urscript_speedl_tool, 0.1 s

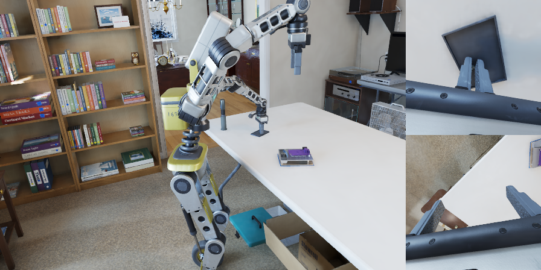R 312 212 1116, 0 100 1, 16 0 99, 110. L 344 805 2010, 0 100 0, -20 0 98, 8. Base. Camera 1580, -3 37 93, 100 8 0

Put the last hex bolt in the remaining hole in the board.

speedl(in_tool([0.000, 0.000, 0.000, 0.00, 0.00, 0.00]), a=5) # right
rq_move(0) # right
speedl(in_tool([0.000, 0.000, 0.000, 0.00, 0.00, 0.00]), a=5) # left
rq_move(234) # left
set_base([0.000, 0.000, 0.00])
